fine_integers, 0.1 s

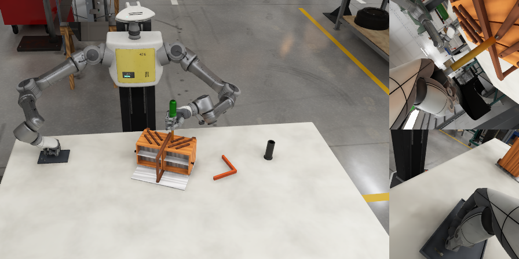R 493 -457 5, -19 -12 -98, -20 98 -8, 0, tips 19 45 122, 20 57 123, 7 47 74, -11 45 66. L 697 132 278, 89 -44 -10, 45 89 9, 0, tips 23 -65 115, 22 -42 71, 6 -40 72, -10 -39 65. Base. Camera 2077 -5 1333, -78 15 -60, 15 99 5
49324,-45706,537,2766,-29255,1480,0,1869,4457,12203,1959,5675,12296,724,4693,7410,-1063,4469,6598,69727,13239,27833,4569,16153,-2773,0,2267,-6488,11486,2182,-4212,7117,571,-4039,7201,-1018,-3861,6458,0,0,0

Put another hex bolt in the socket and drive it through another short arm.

49284,-45742,411,2767,-29255,1472,0,1875,4695,12104,1957,5587,12297,724,4693,7510,-1060,4468,6549,69599,13374,27865,4590,16218,-2764,0,2454,-7116,10965,2196,-5005,6105,670,-5037,6399,-1052,-4652,5843,-5,-6,0
